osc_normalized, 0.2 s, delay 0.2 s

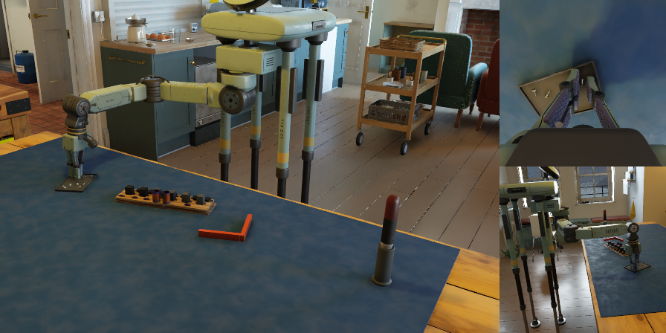R 672 -389 23, 5 -9 -100, -99 -16 -3, 12. Base. Camera 1723 986 707, -79 -49 -37, -53 85 2

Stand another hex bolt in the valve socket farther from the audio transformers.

[0.001, -0.004, -0.004, 0.000, 0.000, 0.000, 0.90, 0.000, 0.000, 0.000]
